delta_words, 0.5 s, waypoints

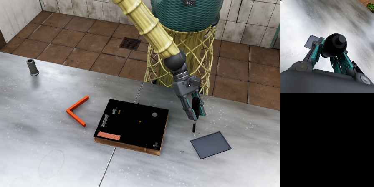R 219 828 673, 38 71 -59, -88 8 -46, 29. Base. Camera 1762, 0 73 69, 100 0 0

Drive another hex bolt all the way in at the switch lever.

R right 19 down 15 away 6 tipaway 2 cw 12 tipleft 5 close 29 B500500500
